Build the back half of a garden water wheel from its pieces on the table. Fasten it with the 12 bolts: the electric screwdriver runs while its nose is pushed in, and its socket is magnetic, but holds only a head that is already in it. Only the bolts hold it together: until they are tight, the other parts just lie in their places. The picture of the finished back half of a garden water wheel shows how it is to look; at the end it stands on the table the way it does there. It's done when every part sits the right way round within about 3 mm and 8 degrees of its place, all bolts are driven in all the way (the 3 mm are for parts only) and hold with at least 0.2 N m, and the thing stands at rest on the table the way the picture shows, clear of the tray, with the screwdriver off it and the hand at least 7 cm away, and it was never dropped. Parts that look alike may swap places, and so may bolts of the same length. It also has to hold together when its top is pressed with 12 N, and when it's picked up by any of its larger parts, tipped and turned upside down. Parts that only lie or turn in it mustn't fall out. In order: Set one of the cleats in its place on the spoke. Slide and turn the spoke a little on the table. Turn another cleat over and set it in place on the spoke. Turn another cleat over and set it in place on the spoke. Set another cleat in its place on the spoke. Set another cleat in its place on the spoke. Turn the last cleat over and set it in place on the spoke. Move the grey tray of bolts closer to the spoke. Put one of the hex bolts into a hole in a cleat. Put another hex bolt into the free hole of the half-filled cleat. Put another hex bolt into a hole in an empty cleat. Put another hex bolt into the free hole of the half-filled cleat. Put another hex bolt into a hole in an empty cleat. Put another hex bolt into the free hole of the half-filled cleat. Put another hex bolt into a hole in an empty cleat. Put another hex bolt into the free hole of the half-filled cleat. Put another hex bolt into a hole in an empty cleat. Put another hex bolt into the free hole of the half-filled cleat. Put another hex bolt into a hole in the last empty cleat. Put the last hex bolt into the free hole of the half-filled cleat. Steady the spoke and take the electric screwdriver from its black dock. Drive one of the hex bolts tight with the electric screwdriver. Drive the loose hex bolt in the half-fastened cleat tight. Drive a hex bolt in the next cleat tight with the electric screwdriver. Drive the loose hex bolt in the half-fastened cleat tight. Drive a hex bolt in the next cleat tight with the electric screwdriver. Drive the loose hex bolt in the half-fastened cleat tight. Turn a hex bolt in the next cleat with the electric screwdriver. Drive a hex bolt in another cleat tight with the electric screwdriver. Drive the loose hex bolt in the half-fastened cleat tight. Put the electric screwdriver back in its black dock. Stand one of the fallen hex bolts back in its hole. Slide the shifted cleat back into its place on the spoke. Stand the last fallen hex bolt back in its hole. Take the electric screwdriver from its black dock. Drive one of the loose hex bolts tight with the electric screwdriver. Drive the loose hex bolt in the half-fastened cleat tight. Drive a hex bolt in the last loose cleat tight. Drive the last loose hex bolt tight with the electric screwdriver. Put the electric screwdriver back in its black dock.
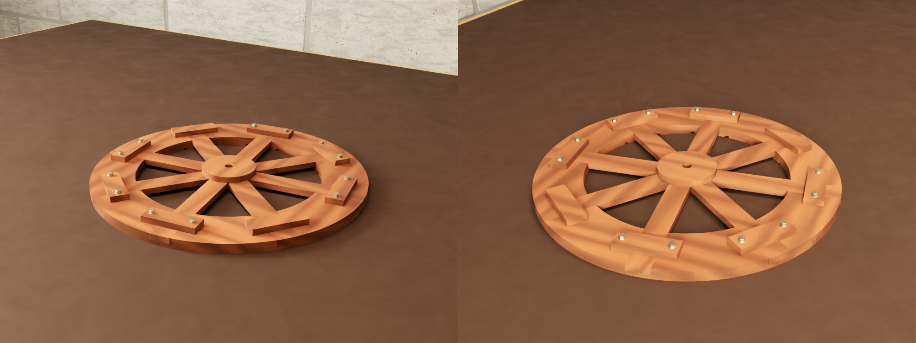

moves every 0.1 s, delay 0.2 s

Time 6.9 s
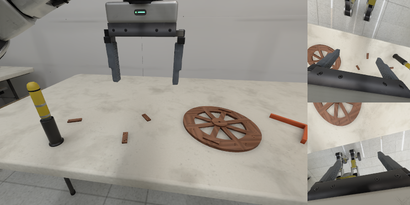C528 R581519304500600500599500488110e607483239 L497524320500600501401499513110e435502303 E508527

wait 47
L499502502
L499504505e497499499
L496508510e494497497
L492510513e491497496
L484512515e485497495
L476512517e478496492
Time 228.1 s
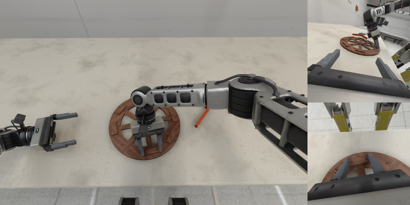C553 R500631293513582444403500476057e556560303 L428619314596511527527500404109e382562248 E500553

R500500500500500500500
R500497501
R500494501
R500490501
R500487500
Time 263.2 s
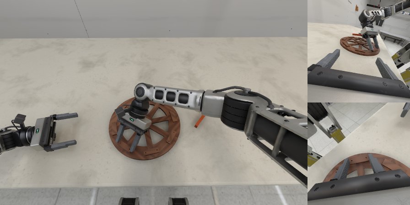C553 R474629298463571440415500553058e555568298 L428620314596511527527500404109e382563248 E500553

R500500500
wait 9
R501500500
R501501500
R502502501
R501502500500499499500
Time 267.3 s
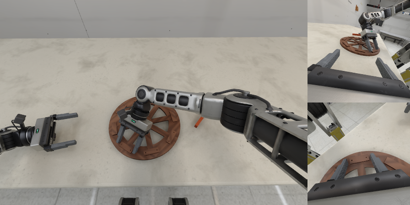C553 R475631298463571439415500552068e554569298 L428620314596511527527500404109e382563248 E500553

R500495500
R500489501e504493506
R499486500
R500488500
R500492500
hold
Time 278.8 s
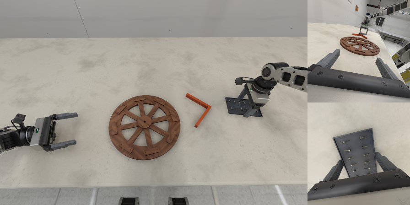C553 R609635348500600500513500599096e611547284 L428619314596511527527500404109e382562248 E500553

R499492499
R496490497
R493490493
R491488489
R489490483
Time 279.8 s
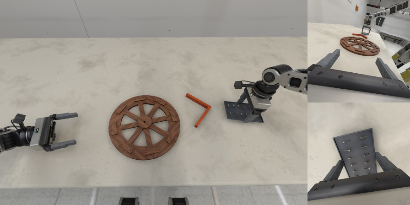C553 R600631335500600500513500599096e620541274 L428619314596511527527500404109e382562248 E500553

R478498470500501500500
R478498471
R479497471
R480497470
R481498471e504497493
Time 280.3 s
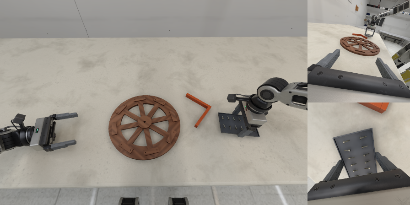C553 R588631319500600501514499599096e624540266 L428619314596511527527500404109e382562248 E500553

R482498474
R484498479
R488500483
R491503488
R494504492
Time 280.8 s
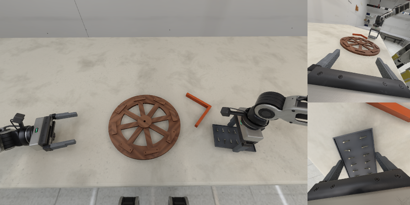C553 R575632299500600500514500599096e622541258 L424620309596511526526500404109e377563243 E500553

R497503495
R499502499
R500502501
R500501500
R499500500
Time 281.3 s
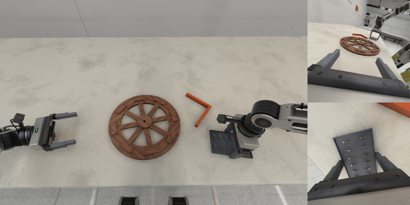C553 R573636297500600500514500599096e621543259 L424620309596511526526500404109e377563244 E500553

R499499500
R499500500
L500500500
hold
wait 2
R500502500500500500514
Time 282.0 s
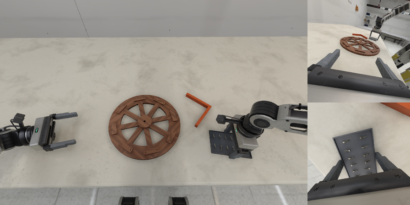C553 R573636298500600500514500599096e621543259 L424620309596511526526500404109e378563244 E500553

R500502500500500500513
hold
hold
R500501498
R500497498
R500491499
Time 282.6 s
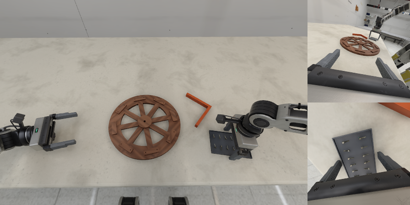C553 R573636298500600500514500599109e621543259 L424620309596511526526500404109e378563244 E500553

R500484500
R501484500
R501488500
R500493500
R500497500
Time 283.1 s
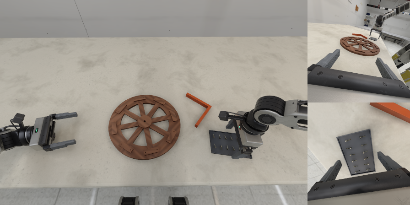C553 R573629298500600500514500599109e622540257 L424620309596511526526500404109e378563244 E500553

hold
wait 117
R499499500
R499498499501498500495
R499497499503495499500
R500497497505491498489
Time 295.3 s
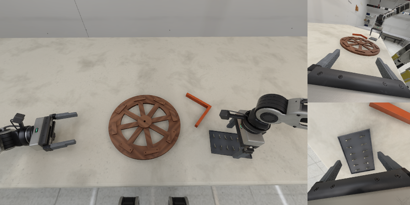C553 R573628297500600500514500599109e623540256 L424620309596511526526500404109e378563244 E500553

R499496495507486497500
R499496495510483496487
R497498494512479494500
R496500493513476492486
R497499494513476491500
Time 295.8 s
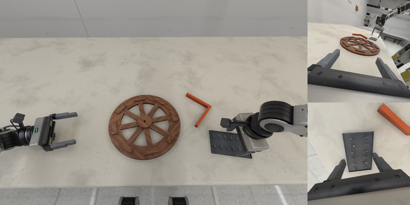C553 R572627295505598517484484597080e624539252 L424620309596511526526500404109e378563244 E500553

R498499494513477489486e501501496
R498500493513477488500
R497499493512477487487
R497499492512478485500
R497499493512479484486
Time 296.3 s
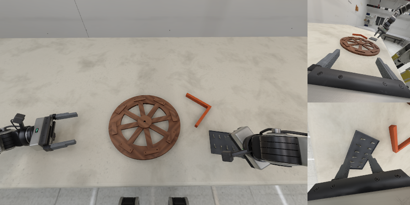C553 R575625296511589544439472574039e628540255 L428619314596511527527500404109e382562248 E500553

R497499493511480483500
R497499494511481482491
R496500495511482482500
R497502496509484483495e493519503
R499503497507488486500
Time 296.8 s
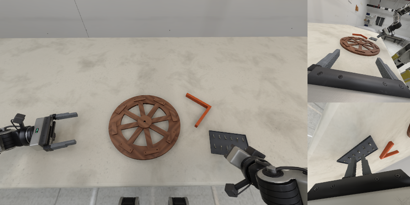C553 R573625293517573567409485539016e626548257 L428619314596511527527500404109e382562248 E500553

R499503498506492489500
R500503499504495493500
R500503500501497496500
hold
R500500500500500500500
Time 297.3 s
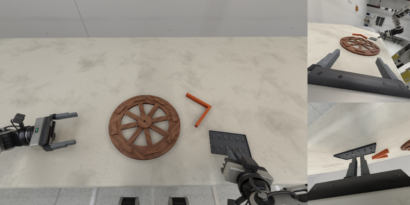C553 R569628287519563575403499525011e619555253 L424620309596511526526500404109e378563244 E500553

hold
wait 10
R500501501
R501502503
R502504506500501500500
R503506509
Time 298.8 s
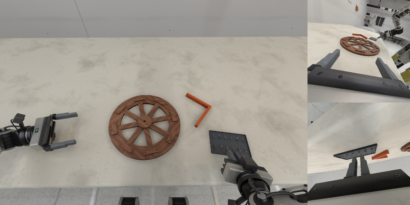C553 R569628287519563575403500525011e619555253 L424620309596511526526500404109e378563244 E500553

R502507511500501500500
R502507511
R501506509
R501506506
R500505505
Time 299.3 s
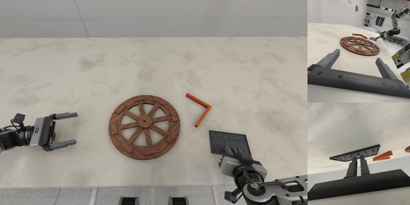C553 R570632292521563575404500526011e618556255 L424620309596511526526500404109e378563244 E500553

R500503504
R500502502
hold
hold
R500500500500500500489
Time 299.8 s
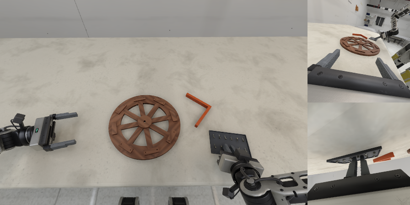C553 R570633294520563575404500526011e618557256 L424620309596511526526500404109e378563244 E500553

hold
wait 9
R500499500
R499497501500501501500
R497494503500502503500
R494490505499503507500
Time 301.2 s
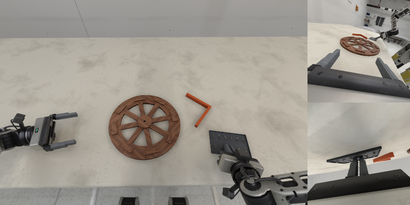C553 R570633294520563575404499527006e618556256 L424620309596511526526500404109e378563244 E500553

R488487509498505511500
R480486514497508516500
R471486519496511520500
R464489523495513523500
R460492526494515525500e486503524
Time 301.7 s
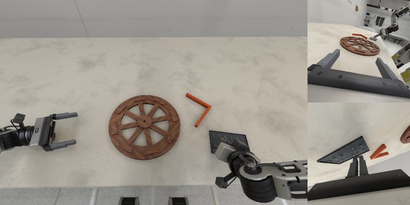C553 R561626301513570570411478539006e618554258 L424620309596511526526500404109e378564244 E500553

R459494529493516525500
R458495530492516525500
R458494529491516524500
R459493530491516523500
R459496531490517522500
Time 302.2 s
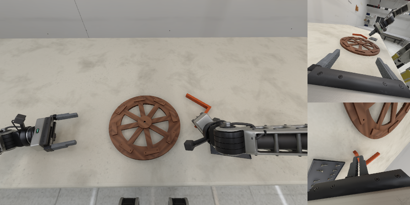C553 R542622321496582558445450567006e612557277 L428620314596511527527500404109e382563248 E500553

R459499530489518522500
R458500530488518522500
R458501530487518521500
R458502531487518519500e467509520
R458503531486518519500
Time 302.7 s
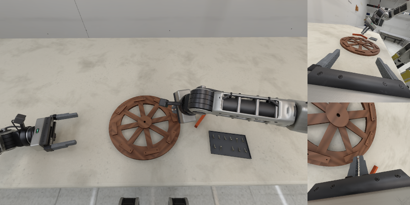C553 R519621338478588543493455589006e597563288 L428620314596511527527500404109e382563248 E500553

R458503531485518518500
R462505528485518517500
R468508525486517515500
R475510520488514512500
R481511514491510509500
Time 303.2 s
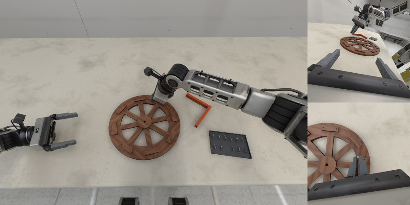C553 R497623354461588528536486592006e576567296 L428619314596511527527500404109e382562248 E500553

R488510508494506505500
R495507503496503503500
R499504500498502501500
hold
hold
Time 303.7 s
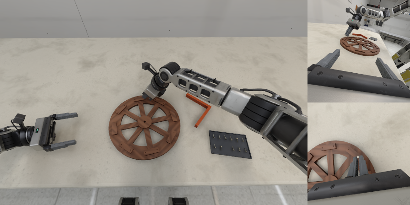C553 R491627358455586523547501588006e568569297 L428619314596511527527500404109e382562248 E500553

hold
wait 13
R500501500
R500502500
R500502500500501500500
R500502500
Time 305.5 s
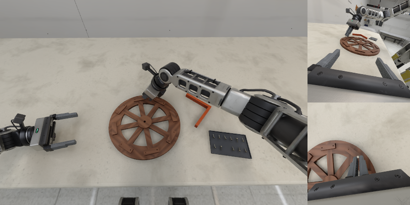C553 R491628358455586523547501588006e568569297 L428619314596511527527500404109e382562248 E500553

hold
R500502500500501500500
hold
R500501500500502500500
R500501500500503500500
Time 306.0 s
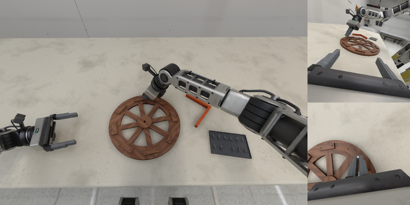C553 R491629358456586524549501587006e567570296 L428619314596511527527500404109e382562248 E500553

R500500499500503500500
R500500499500503500500
R501501500500503500500
R500501500500503500500
R500499500500503500500
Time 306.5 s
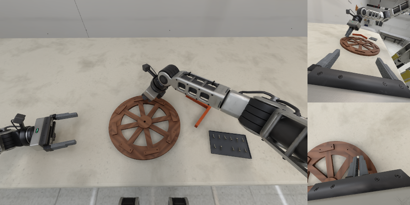C553 R491629358457586526553501585006e568570296 L428619314596511527527500404109e382562248 E500553

R499500499500503500500
R500501499500503500500
R499500499500503500500
R500500500500503500500
R500501500500502500500
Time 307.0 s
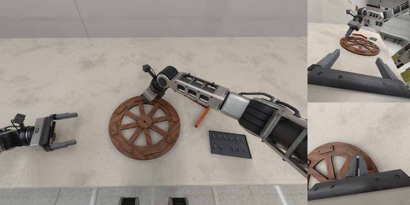C553 R491629358459586529559501581006e568571295 L428619314596511527527500404109e382562248 E500553

R500502500500502500500
R500502500500502500500
hold
hold
hold
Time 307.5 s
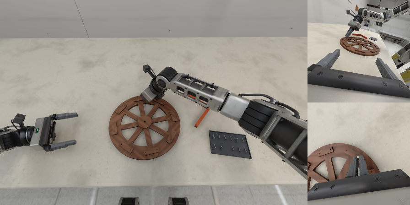C553 R491629358459586531561501579006e568572295 L428619314596511527527500404109e382562248 E500553

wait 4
R500501500
R500499500
R500498500
R500497500500501500500
R501497500
hold
hold
hold
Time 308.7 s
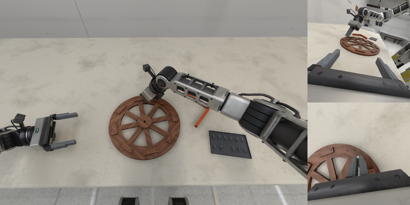C553 R491628358460586531562501578006e568571295 L428619314596511527527500404109e382562248 E500553

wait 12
R500501501
R499501501
R499501500500499500500
R500501500500498500500
R501502501500498500500
R500502501500498500500
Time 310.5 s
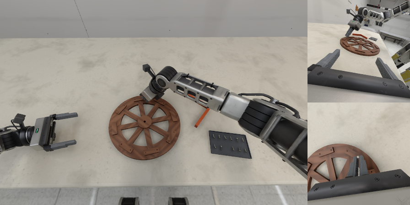C553 R491628358459586530561501579006e568571295 L428619314596511527527500404109e382562248 E500553

R499500500500497500500
R500499500500497500500
R501500500500497500500
R500501500500497500500
R500501501500497500500
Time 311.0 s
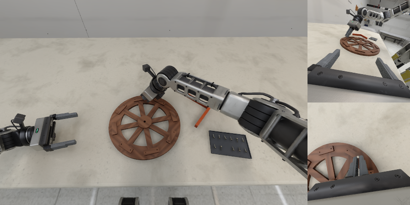C553 R491629358458586528557501582006e568571295 L428619314596511527527500404109e382562248 E500553

R500501500500497500500
R500500499500497500500
R500500499500497500500
R500501500500497500500
R500501500500497500500
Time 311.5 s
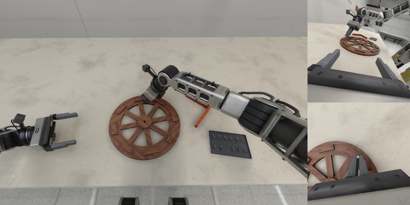C553 R491629358456586526552501586006e567570296 L428619314596511527527500404109e382562248 E500553

R501501500500497500500
R501502500500498500500
R500501500500499500500
R500501499500499500500
hold
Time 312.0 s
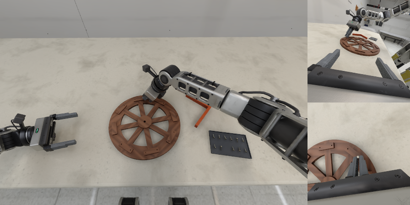C553 R491630358455586524548501588006e567570296 L428619314596511527527500404109e382562248 E500553

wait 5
R500501500
R500502500
R500502499500500500514
R500501499500500500505
R500500500
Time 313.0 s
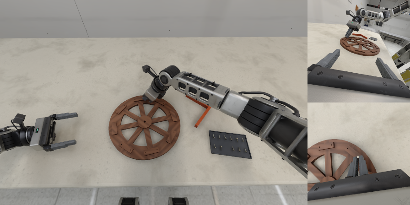C553 R491630358455586524548501588008e567571296 L428619314596511527527500404109e382562248 E500553

hold
hold
R500499500
R501497500
R501495500
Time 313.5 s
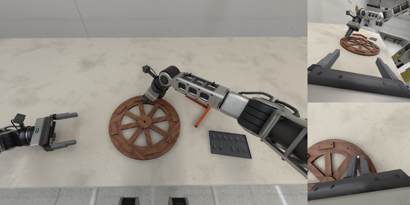C553 R491630358455586524548501588011e567571296 L428619314596511527527500404109e382562248 E500553

R501492500
R502490499
R502489499
R501490499
R500492500
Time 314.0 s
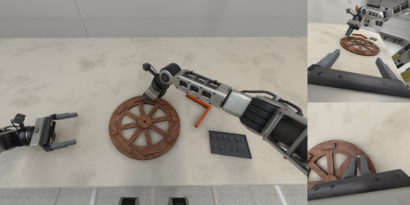C553 R492626358455586524548501588011e569569296 L428619314596511527527500404109e382562248 E500553

Re501495503
hold
hold
hold
hold
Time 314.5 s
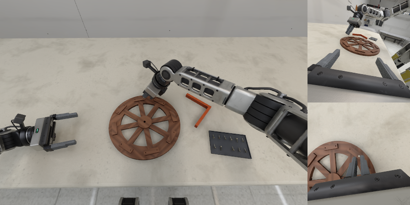C553 R492624358455586524548501588011e570568297 L428619314596511527527500404109e382562248 E500553

hold
hold
hold
hold
hold
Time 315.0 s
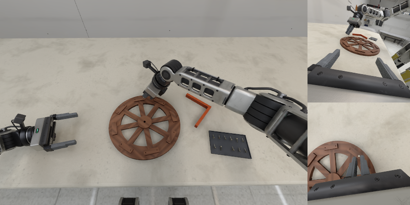C553 R492624358455586524548501588011e570568297 L428619314596511527527500404109e382562248 E500553

hold
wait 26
R501498499500499499500
R503497498501498499500
R507496495504496497500
R512495491506494495500
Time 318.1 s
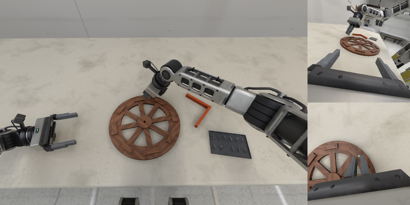C553 R492623357455586523547500588011e571568297 L428619314596511527527500404109e382562248 E500553

R519494486510490492500
R525495482513486489500
R531495478515483487500
R534495475516482484500
R536496474516481482500
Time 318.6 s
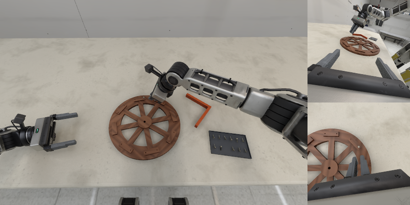C553 R504620349464587533524474594011e585566293 L428619314596511527527500404109e382562248 E500553

R535496475515481482500
R535497475514481481500
R535498474513481480500
R535500474513481480500
R536502474512482479500
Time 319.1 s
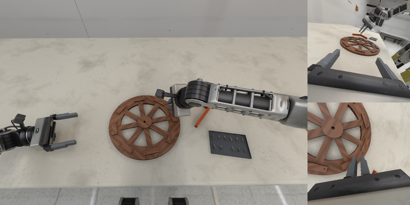C553 R522618336479586547481449584011e602560286 L428619314596511527527500404109e382562248 E500553

R536505473511482478500
R536506473511483478500
R536505474510483477500e517492483
R535505474509483476500
R536506475509484476500
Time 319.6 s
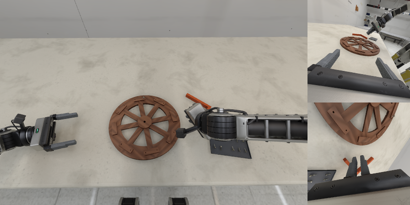C553 R542620321494579561435451557011e614555275 L428619314596511527527500404109e382563248 E500553

R537508476508485475500
R535509478507486476500
R531509479506488478500
R525509483504491482500
R518507488503493486500
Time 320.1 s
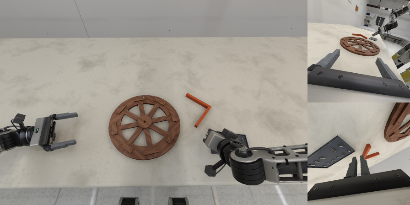C553 R562623308508568573406482528011e621553265 L428619314596511527527500404109e382562248 E500553

R510505493502496491500
R505504496501498496500
R502502499500499498500
hold
hold
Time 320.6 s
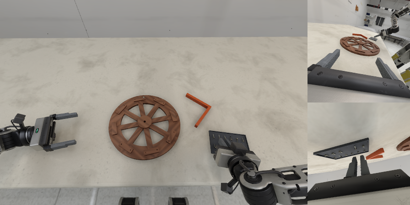C553 R569627303514563577402500518011e622553262 L428619314596511527527500404109e382562248 E500553

hold
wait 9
R500501500
R500502502e499499504
R500504505500499500500
R501506509
